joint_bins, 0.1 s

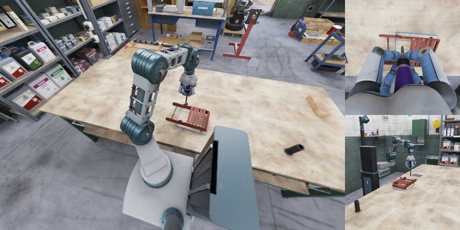R joints 46 66 22 89 2 68 110, 14 -505 222, -2 -1 -100, -72 70 1, 20, tips 0 -19 155, 19 0 155, 0 20 155, -19 0 154. Torso joints 570. Base. Head -75 54. Camera -41 92 773, 15 -57 -81, -97 -26 0

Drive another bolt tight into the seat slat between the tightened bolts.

135 127 132 123 128 130 128 8 128 128 128 128 128 128 128 128 128 128 128 128 128 128 128 128 128 128
